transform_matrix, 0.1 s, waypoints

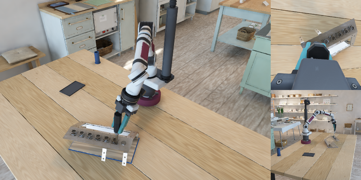R 454 224 236, 28 -19 -94, -4 -98 19, 28. Camera 838 678 850, -59 -55 -59, -68 73 0
matrix: 0.958 -0.035 0.283 0.454 0.022 -0.981 -0.194 0.224 0.285 0.192 -0.939 0.236; gripper: 0.028

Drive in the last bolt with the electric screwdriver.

matrix: 0.957 -0.035 0.287 0.454 0.021 -0.982 -0.190 0.224 0.289 0.188 -0.939 0.237; gripper: 0.000
